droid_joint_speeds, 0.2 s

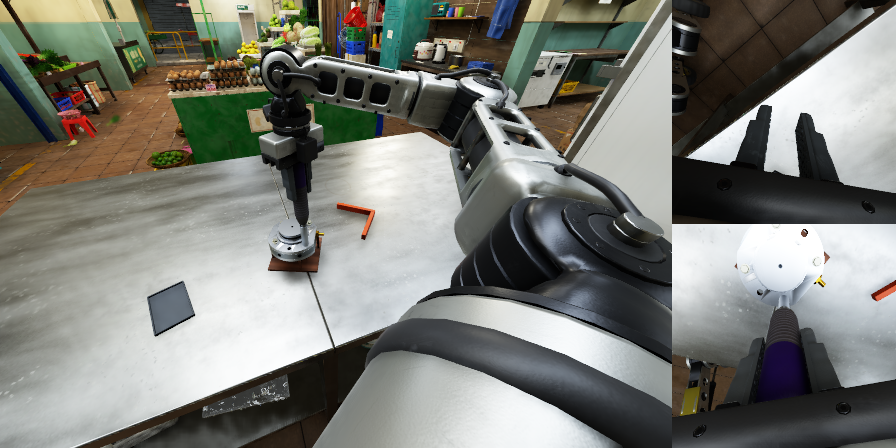R joints 100 67 -89 102 -84 99 36, 425 -341 234, 0 0 -100, -1 -100 0, 31. L joints 99 46 -100 99 -85 86 -28, 459 211 172, 0 0 -100, 98 18 0, 24. Torso joints 376. Base. Head -50 40. Camera 93 -64 499, 49 -59 -64, -77 -64 0

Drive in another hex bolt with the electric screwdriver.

[0.00, 0.00, 0.00, 0.00, 0.00, 0.00, 0.00, 0.81, 0.00, 0.00, 0.00, 0.00, 0.00, 0.00, 0.00, 0.78, 0.000, 0.000, 0.000, 0.00, 0.00, 0.00]
